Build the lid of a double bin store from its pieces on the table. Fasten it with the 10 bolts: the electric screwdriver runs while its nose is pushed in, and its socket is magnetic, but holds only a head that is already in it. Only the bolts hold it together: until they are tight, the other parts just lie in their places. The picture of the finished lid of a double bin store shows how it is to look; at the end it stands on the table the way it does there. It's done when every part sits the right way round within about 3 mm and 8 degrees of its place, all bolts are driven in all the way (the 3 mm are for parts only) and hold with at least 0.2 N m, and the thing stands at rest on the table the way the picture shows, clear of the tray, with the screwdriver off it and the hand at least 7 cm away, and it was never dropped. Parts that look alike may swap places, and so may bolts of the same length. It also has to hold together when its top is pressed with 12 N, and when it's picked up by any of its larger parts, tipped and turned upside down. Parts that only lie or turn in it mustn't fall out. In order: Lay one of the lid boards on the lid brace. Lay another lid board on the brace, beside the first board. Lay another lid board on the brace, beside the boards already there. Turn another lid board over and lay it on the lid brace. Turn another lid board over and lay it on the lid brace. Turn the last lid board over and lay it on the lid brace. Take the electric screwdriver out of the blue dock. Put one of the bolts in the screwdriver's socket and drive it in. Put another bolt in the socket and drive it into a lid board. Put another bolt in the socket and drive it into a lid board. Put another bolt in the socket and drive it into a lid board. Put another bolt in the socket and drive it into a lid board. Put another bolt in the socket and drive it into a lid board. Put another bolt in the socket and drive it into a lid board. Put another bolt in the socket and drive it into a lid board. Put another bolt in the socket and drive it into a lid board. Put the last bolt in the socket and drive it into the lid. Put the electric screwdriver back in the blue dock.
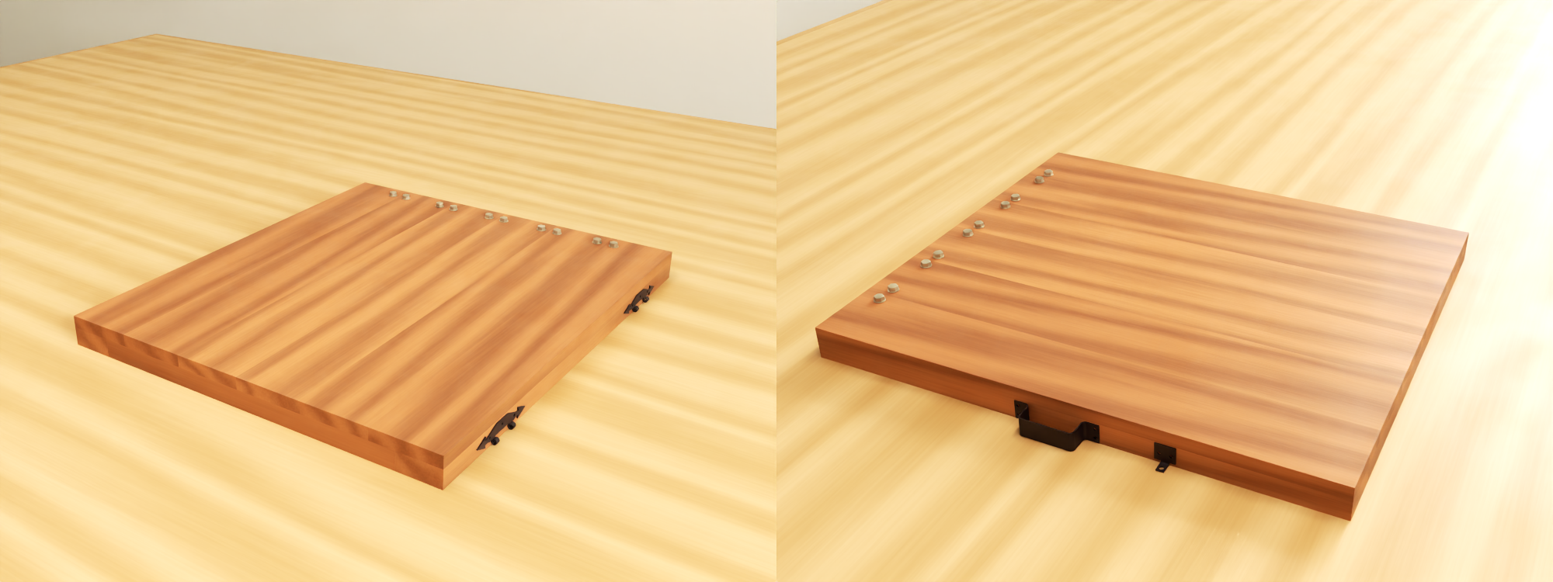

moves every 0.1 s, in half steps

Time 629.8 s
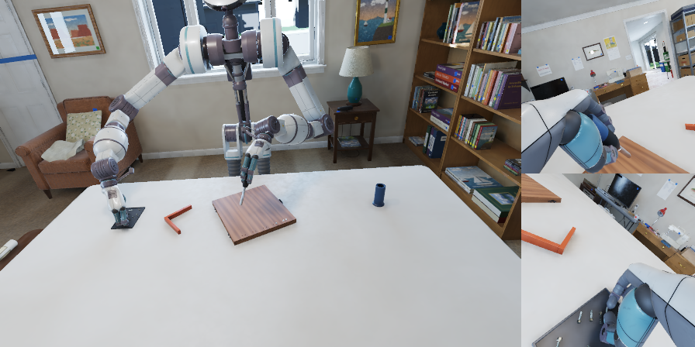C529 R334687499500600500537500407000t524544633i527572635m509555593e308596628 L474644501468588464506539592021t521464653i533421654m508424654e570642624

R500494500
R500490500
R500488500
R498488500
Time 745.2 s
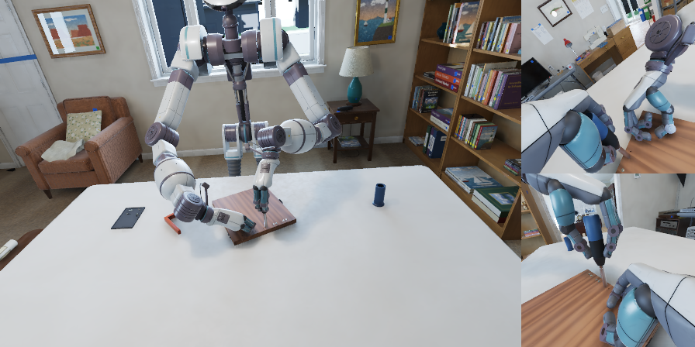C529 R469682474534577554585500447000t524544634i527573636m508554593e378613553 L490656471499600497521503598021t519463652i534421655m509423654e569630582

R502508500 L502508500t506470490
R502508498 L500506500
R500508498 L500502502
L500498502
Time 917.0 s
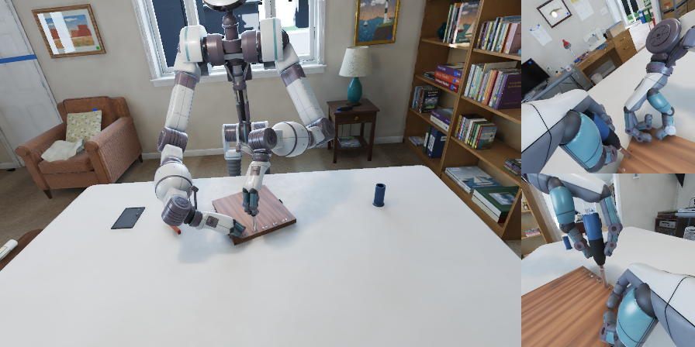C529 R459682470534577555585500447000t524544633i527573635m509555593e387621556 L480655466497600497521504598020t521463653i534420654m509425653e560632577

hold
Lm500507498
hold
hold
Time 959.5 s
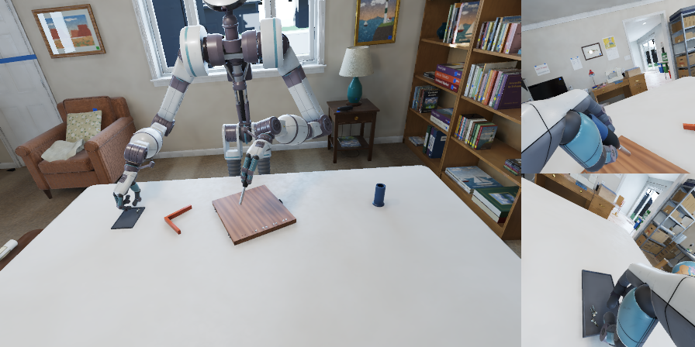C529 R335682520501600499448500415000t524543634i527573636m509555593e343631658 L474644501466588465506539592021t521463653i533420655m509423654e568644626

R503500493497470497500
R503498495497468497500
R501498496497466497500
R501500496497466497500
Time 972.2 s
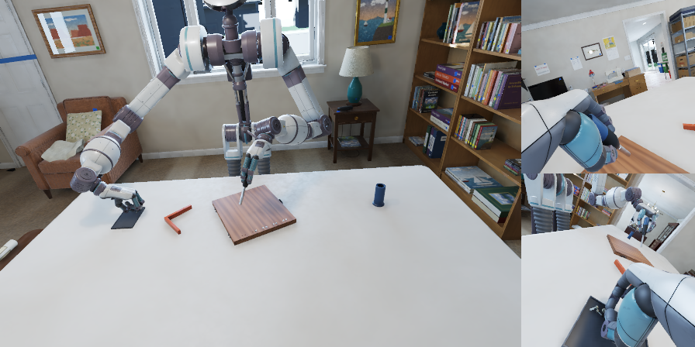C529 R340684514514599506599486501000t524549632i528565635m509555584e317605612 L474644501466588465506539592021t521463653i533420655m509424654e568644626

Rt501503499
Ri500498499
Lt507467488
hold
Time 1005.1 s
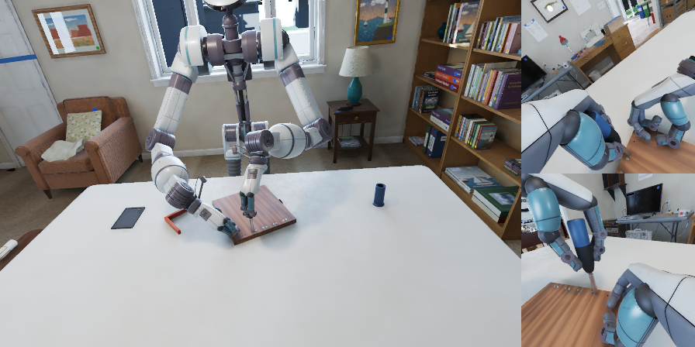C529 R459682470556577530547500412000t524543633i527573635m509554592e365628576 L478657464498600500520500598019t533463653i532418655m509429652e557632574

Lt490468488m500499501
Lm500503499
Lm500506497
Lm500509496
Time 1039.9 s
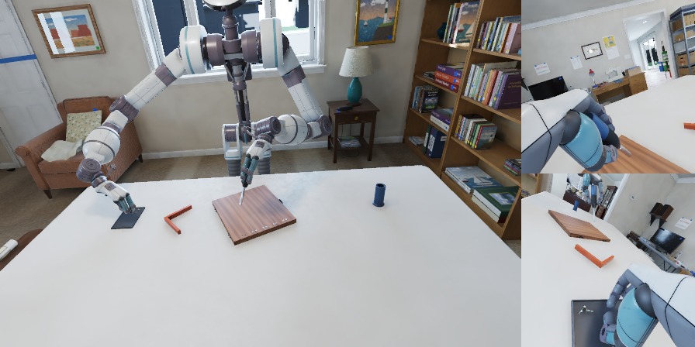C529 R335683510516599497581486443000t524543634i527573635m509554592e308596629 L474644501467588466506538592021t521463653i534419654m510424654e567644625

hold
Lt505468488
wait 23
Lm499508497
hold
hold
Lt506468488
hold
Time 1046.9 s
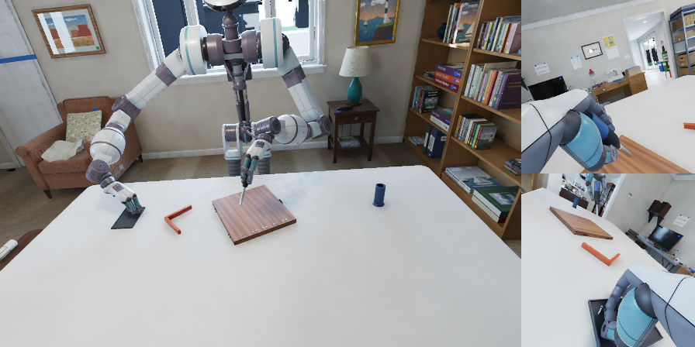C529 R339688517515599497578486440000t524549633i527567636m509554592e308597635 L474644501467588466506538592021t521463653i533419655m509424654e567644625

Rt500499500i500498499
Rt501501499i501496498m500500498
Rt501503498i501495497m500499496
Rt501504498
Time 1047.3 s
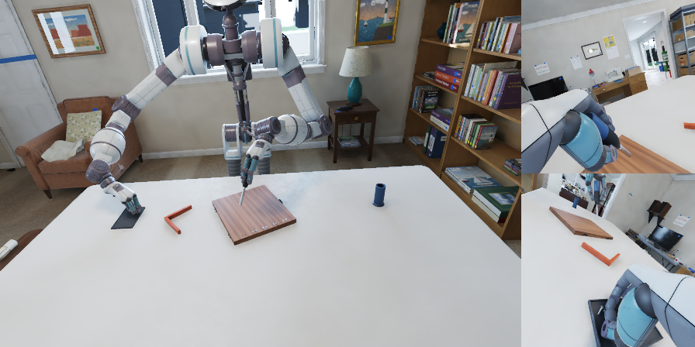C529 R339688517515599497578486440000t524549632i528565635m509554590e308597635 L474644501467588466506538592021t521463653i533419655m509424654e567644625

R500500500t500501499i500498499m500500496
R502494500m500500496
R502486500
R500478500t501503499m500501498
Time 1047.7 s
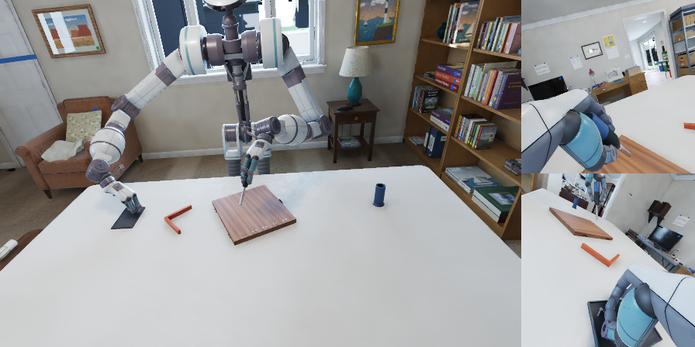C529 R339687517516599497578486440000t524549632i528565635m509554585e308596635 L474644500467588466506538592021t521463653i533419655m509424654e567644625

R498482500
R500492502
hold
R500500500
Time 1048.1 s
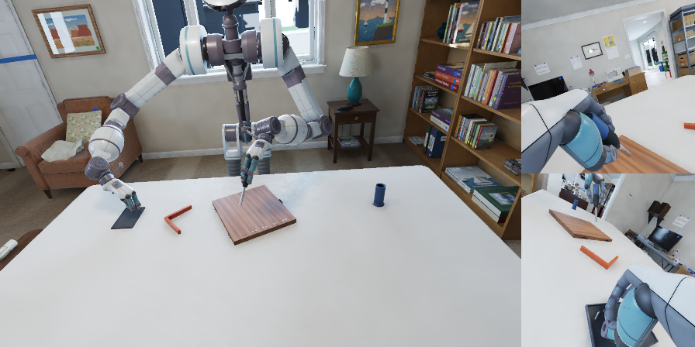C529 R339684517516599497578486440000t524549633i528565635m509555584e307595635 L474644501467588466506538592021t521463653i533419655m509424654e567644625

hold
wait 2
R504498499
R508494498502500500500
R519488492503500497500
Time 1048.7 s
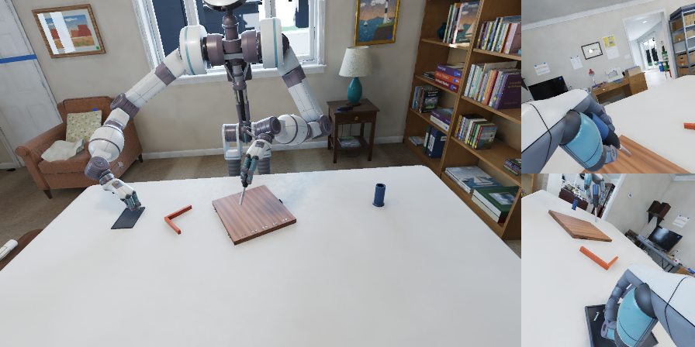C529 R340684516516599497578486439000t524549633i528565635m509555584e307595635 L474644501467588466506538592021t521463653i533419655m509424654e567644625

R532484487505502495500
R549482481509504492500
R563482477512504489500
R574484472514506487500
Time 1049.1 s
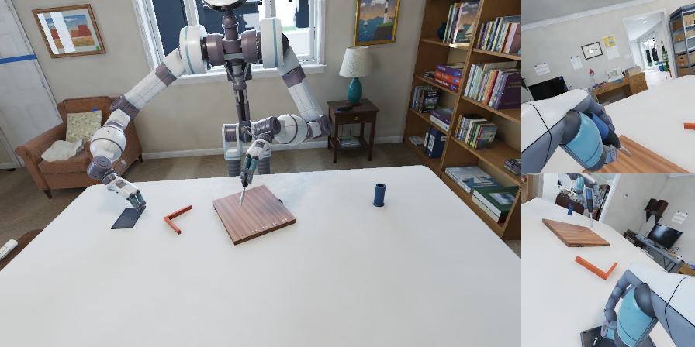C529 R350680513521598503576485437000t524549633i528565635m509555584e308597631 L474644501467588466506538592021t521463653i533419655m509424654e567644625

R578484471515506485500
R580488473517506484500e520524459
R580492473515506485500
R582494470515508485500
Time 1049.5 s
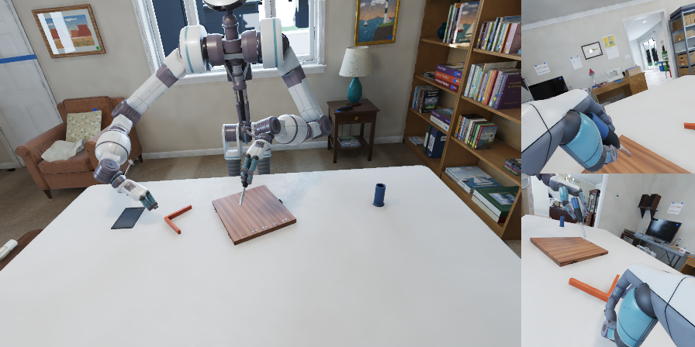C529 R368677507532594513571485432000t524549633i528565635m509555584e313602622 L474644500467588466506538592021t521463653i533419655m509424654e567644625

R582496470515508485500
R582496470515506485500
R582496472515506485500
R582498472517506484500
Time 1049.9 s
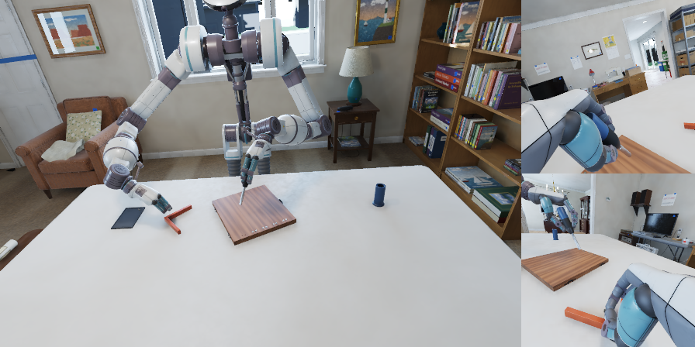C529 R387676501544587523566486426000t524549633i528565635m509555584e321610613 L474644501467588466506538592021t521463653i533419655m509424654e567644625

R582498472517508484500e536528460
R582498474515508485500
R583496476513506485500
R583498478515506485500
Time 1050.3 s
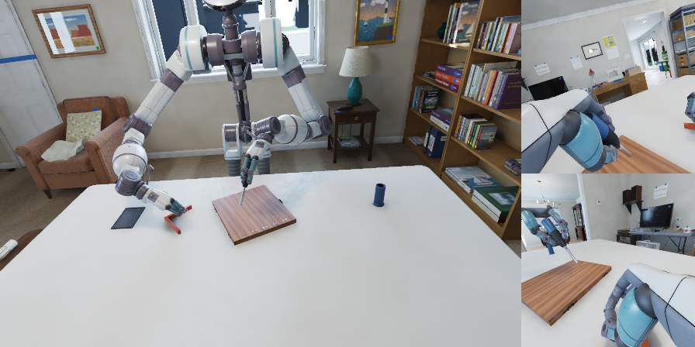C529 R405675496555578531561488422000t524549633i528565635m509555584e329617605 L474644501467588466506538592021t521463653i533419655m509424654e567644625

R583500476515508485500
R583502476515508485500
R585500476515508485500
R585500478516508486500e546522466
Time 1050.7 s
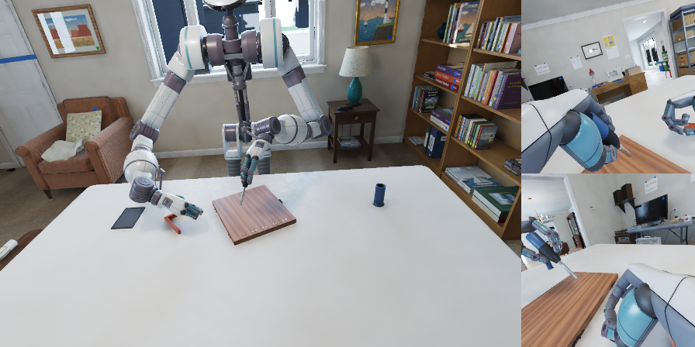C529 R424675491565567537556491417000t524549633i528565635m509555584e340623598 L474644501467588466506538592021t521463653i533419655m509424654e567644625

R586502480516506486500
R584500480515506485500
R585504486515508485500
R581502489514508487500
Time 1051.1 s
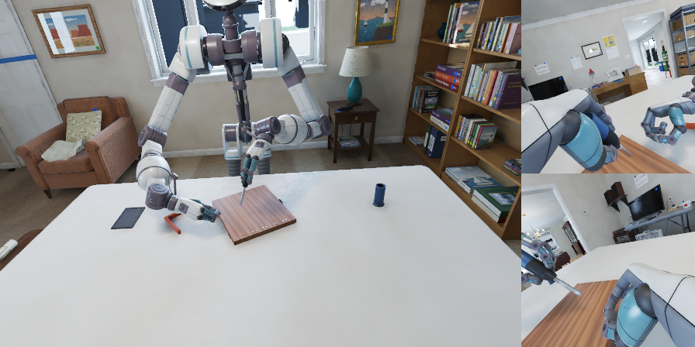C529 R443675487574554541551496414000t524549633i528565635m509555584e352629591 L474645500467588466506538592021t521463653i533419655m509424654e567644625

R578500494514506487500
R567500496510506490500t501503498e534514487
R553502499507504492500
R535498499505502495500i500499500
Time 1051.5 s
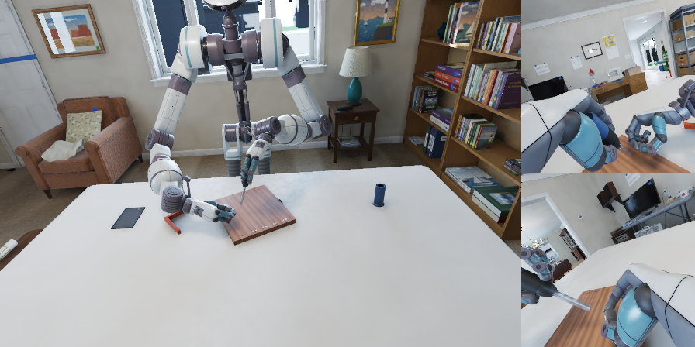C529 R458675486579545542548499412000t524549632i528565635m509555584e360632589 L474644501467588466506538592021t521463653i533419655m509424654e567644625

R521500502
R509500502
R502500502500502500500
hold
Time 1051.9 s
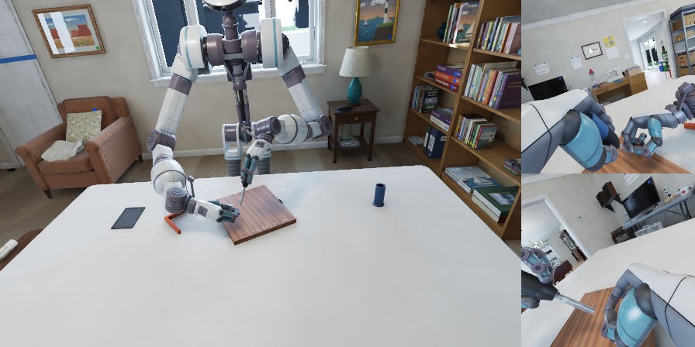C529 R461675487580543543547500412000t524549632i528565635m509555584e361633589 L474644501467588466506538592021t521463653i533419655m509424654e567644625

hold
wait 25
R500500502
R505500505502500500500 Lt506468488
R510498510504500499500
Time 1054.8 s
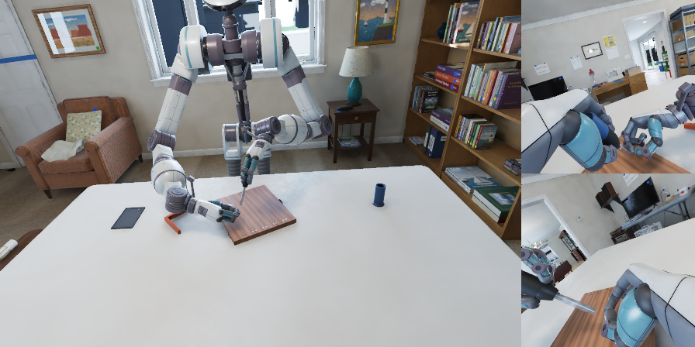C529 R461675487580543543547501412000t524549632i528565635m509555584e361633589 L474644501467588466506538592021t521463653i533419655m509424654e567644625

R513498512505500497500
R511498512
R508496510504502499500
R506492507
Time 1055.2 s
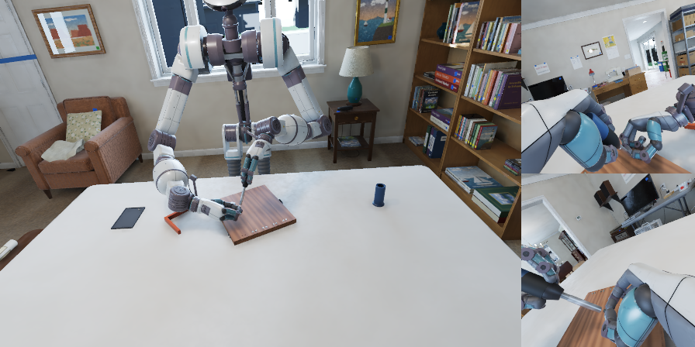C529 R464674490581540543546503411000t524549632i528565635m509555584e361634590 L474644501467588466506538592021t521463653i533419655m509424654e567644625

R503494503500500500500
R502498502
hold
hold
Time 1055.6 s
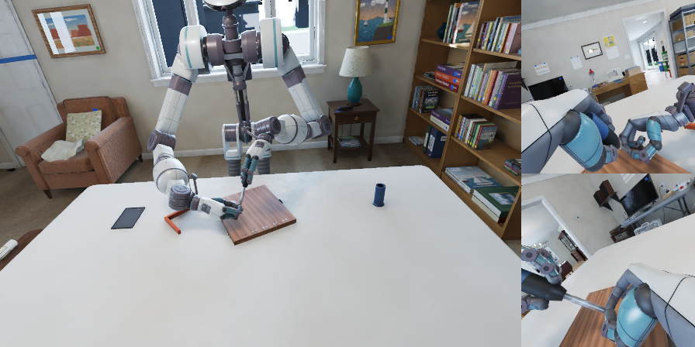C529 R464673490581540543546503411000t524549632i528565635m509555584e361634591 L474644501467588466506538592021t521463653i533419655m509424654e567644625

R500496502
R502494502
R502494502
R503494503
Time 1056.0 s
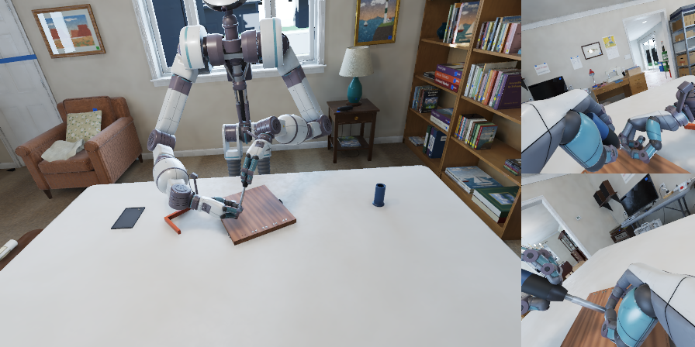C529 R464672490581540543546503411000t524549632i528565635m509555584e360633591 L474644501467588466506538592021t521463653i533419655m509424654e567644625

hold
R502496502
R505490503
R505486505 Lm500507498
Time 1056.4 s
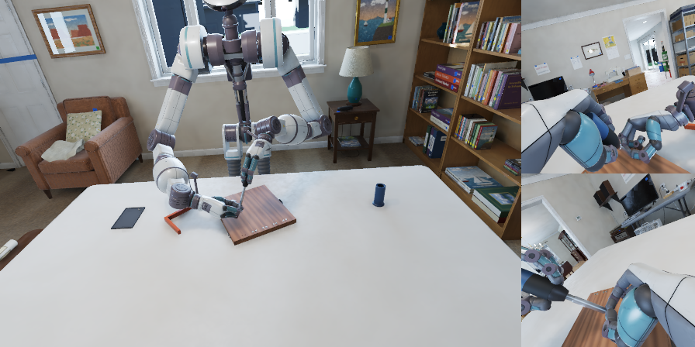C529 R465671491581540543546503411000t523550632i528565635m509555584e360633591 L474644501467588466506538592021t521463653i533419654m509424654e567644625

R505488503
R502494502
R500502498i500498499
R497510497t504503499 Lt505468488
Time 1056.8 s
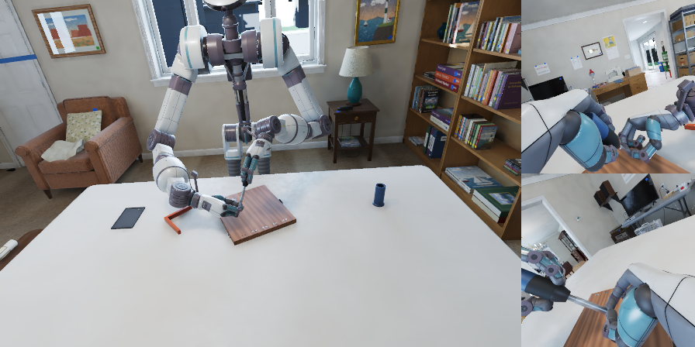C529 R465671491581540543546503411000t522550632i528566636m509555584e360633591 L474644501467588466506538592021t522463653i533419655m509424654e567644625

R497510497
R498506498t503504498i501497498m500500499
R500502498t501503499i500498500
hold
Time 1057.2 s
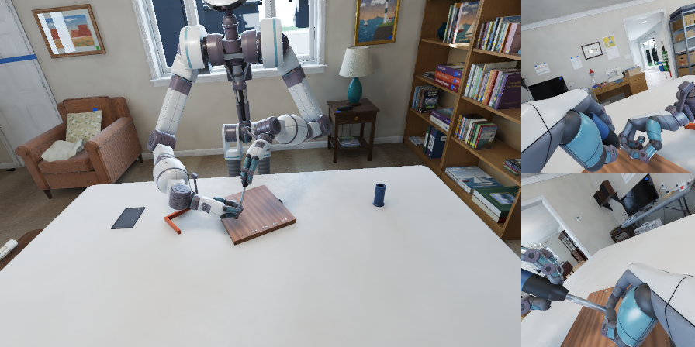C529 R464672490581540544546503411000t525550632i528565635m509555584e361634591 L474644500467588466506538592021t521463653i533419655m509424654e567644625

hold
Rt501504498i500498499m500500501
hold
hold
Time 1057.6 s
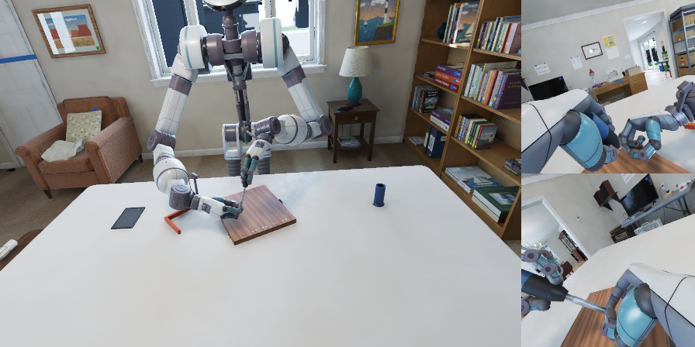C529 R464672490581540543546503411000t525551632i528565636m509555584e361634591 L474645501467588466506538592021t521463653i533419655m509424654e567644625

R498502500 Lt506468488
R498504500
hold
Lm500508497
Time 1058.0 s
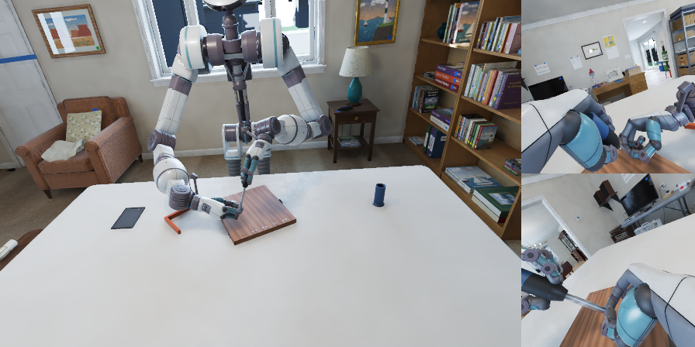C529 R464673490581540543546503411000t525551632i528565636m509555584e361634591 L474645500467588466506538592021t521463653i533419655m509424654e567644625

R500502498
hold
hold
hold
hold
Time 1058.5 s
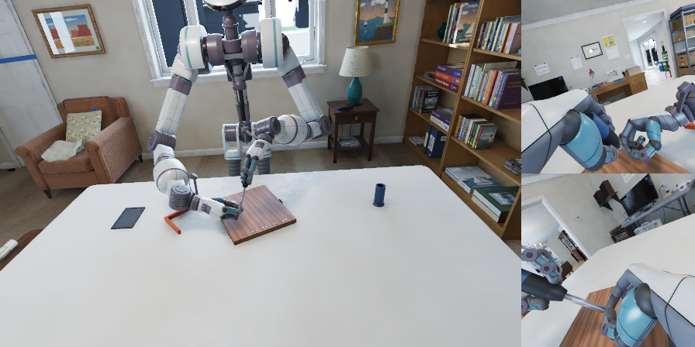C529 R464673490581540543546503411000t525551632i528565636m509555584e361634591 L474645500467588466506538592021t521463653i533419655m509424654e567644625

Rt501503499
Rt500501499i500499499
Rt500499500i500501500
hold
Rt500499500
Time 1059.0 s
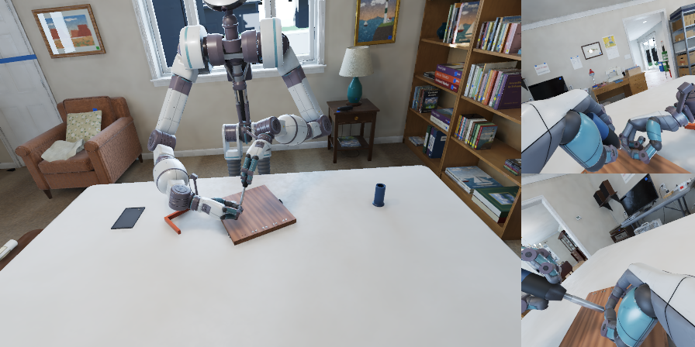C529 R464673490581540543546503411000t525550633i528566636m509555585e361634591 L474644501467588466506538592021t521463653i533419655m509424654e567644625

Rt500499500i500501500
Rt500498500i500502500
Rt500495500i499504500
Rt500496500
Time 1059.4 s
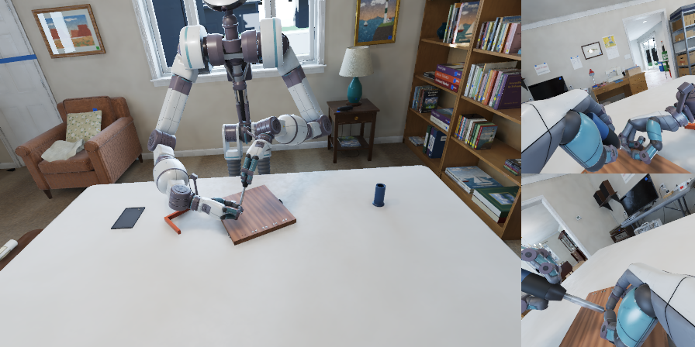C529 R464673490581540543546503411000t525546633i527569636m509555585e361634591 L474644501467588466506538592021t521463653i533419655m509424654e567644625

Rt500498500
Ri500503500m500500503
R500502500m500500506
Ri500501500m499500506
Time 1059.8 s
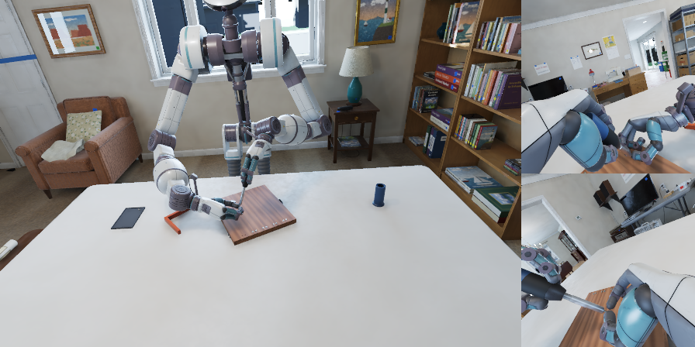C529 R464673490581540543546503411000t525545633i527572636m509554589e361634591 L474644501467588466506538592021t521463653i533419655m509424654e567644625

R495504497m499500504
R489508494m500500503
R483508489t500500501
R479502488m500500501
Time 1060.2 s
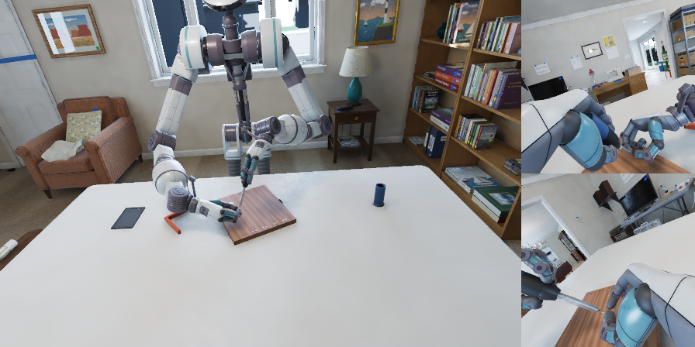C529 R462675488581540543546503411000t525545633i527572636m509554593e362634590 L474644501467588466506538592021t521463653i533419655m509424654e567644625

R481498490
hold
hold
hold
hold
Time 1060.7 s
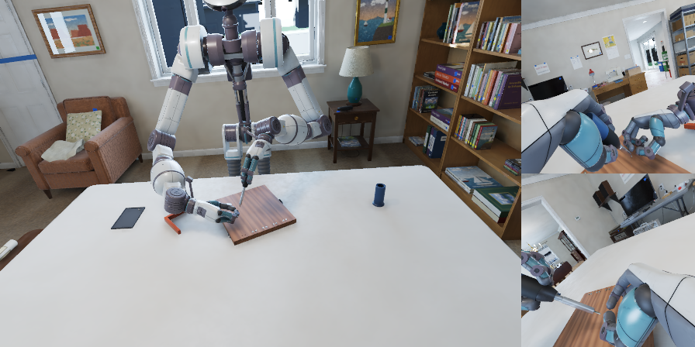C529 R460674487581540543546503411000t525545633i527571636m508554593e361633589 L474644501467588466506538592021t521463653i533419655m509424654e567644625

hold
hold
hold
hold
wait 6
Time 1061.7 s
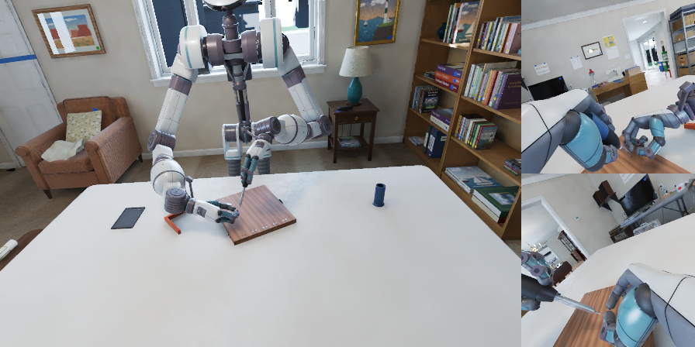C529 R460674487581540543546503411000t525545633i527571636m508554593e361633589 L474644501467588466506538592021t521463653i533419655m509424654e567644625

hold
hold
hold
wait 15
Rt500499500i500501500
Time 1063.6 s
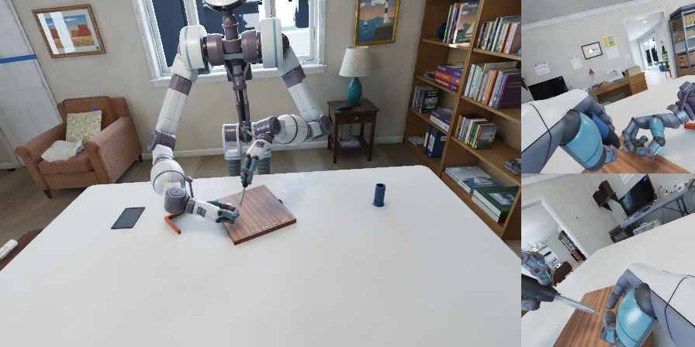C529 R460674487581540543546503411000t525545633i527571636m508554593e361633589 L474644501467588466506538592021t521463653i533419655m509424654e567644625

R500496500 L501496496
R498490500498502502500 L502492489502500498500
R496480499497506505500 L503486475505502495500
R496472499497510507500 L500482459509502492500
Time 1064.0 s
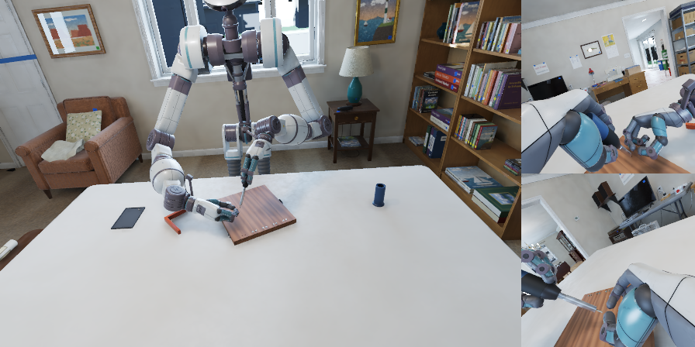C529 R459672487581542541545503410000t525544634i527572636m508554593e359632590 L475643498469589468508536593021t522463653i533419655m509424654e567643621

R494462499496516511500 L497480437513502485500
R492454500493522516500e436470518 L494484422518504480500
R492446500494526520500 L490488412520506479500
R496444501494528520500 L485498409522506477500
